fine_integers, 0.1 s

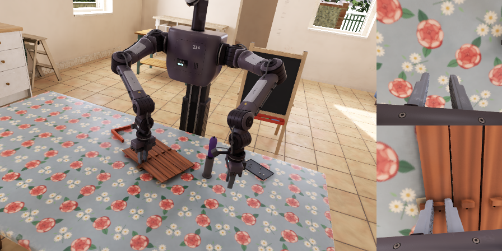R 511 -37 33, 0 0 -100, -92 38 0, 17. L 544 388 101, 0 0 -100, -92 -39 0, 31. Base. Camera 1414 464 781, -84 -28 -46, -37 92 12
51092,-3670,3330,-17431,26095,-43,1663,54425,38825,10056,26148,-17375,-2,3063,0,0,0

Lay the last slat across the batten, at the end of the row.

51081,-3720,3249,-17439,26120,-50,3063,54453,38825,10051,26161,-17383,-18,3063,0,-2,2
